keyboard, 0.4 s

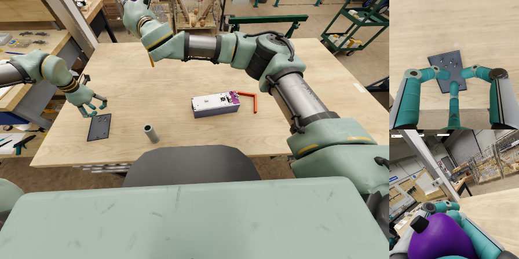R -215 174 553, -54 -3 84, 38 88 28, 12, tips 0 3 135, -14 -8 58, 19 -12 86. L -461 495 381, -2 100 5, 88 -1 48, 20, tips 0 21 133, 14 -9 132, -14 -8 132. Base. Camera 572, 0 87 49, 100 0 0

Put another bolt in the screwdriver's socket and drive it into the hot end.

R> x12 L> a17 f20 s9 e32 j3 x16 thumb 0 -6 -4 index -9 5 -6 middle 9 5 -6
